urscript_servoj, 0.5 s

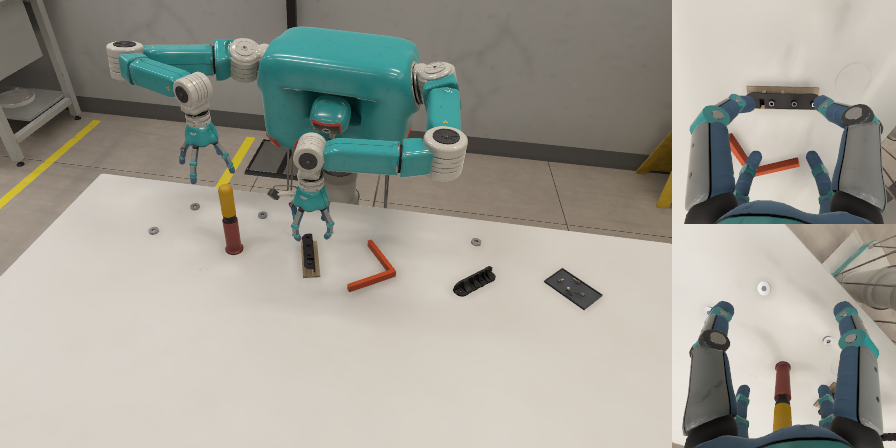R joints 70 78 -56 133 98 -91 -19, 341 -277 931, 0 0 -100, 0 100 0, 126, tips 0 -73 123, 72 0 123, 0 72 123, -72 0 123. L joints 85 31 -73 96 -93 89 -31, 433 46 872, -1 0 -100, -38 -93 1, 84, tips 0 49 123, 48 0 123, 0 -48 123, -48 0 123. Torso joints 379. Base. Camera 1302 339 1649, -74 -20 -64, -27 96 2
servoj([1.2261, 1.3644, -0.9788, 2.3250, 1.7026, -1.5902, -0.3310]) # right
rq_move(0) # right
set_thumb([0.000, -0.073, 0.123]) # right
set_index([0.072, 0.000, 0.123]) # right
set_middle([0.000, 0.072, 0.123]) # right
set_ring([-0.072, 0.000, 0.123]) # right
servoj([1.4827, 0.5372, -1.2698, 1.6683, -1.6304, 1.5519, -0.5412]) # left
rq_move(86) # left
set_thumb([0.000, 0.049, 0.123]) # left
set_index([0.048, 0.000, 0.123]) # left
set_middle([0.000, -0.048, 0.123]) # left
set_ring([-0.048, 0.000, 0.123]) # left
set_torso([0.379])
set_base([0.000, 0.000, 0.0000])

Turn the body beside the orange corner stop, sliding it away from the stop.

servoj([1.2107, 1.3710, -0.9937, 2.3281, 1.6841, -1.5747, -0.3383]) # right
servoj([1.4242, 0.4909, -1.3237, 1.6142, -1.6981, 1.4893, -0.5868]) # left
rq_move(80) # left
set_index([0.050, 0.000, 0.123]) # left
set_middle([0.000, -0.050, 0.123]) # left
set_ring([-0.050, 0.000, 0.123]) # left
set_torso([0.384])
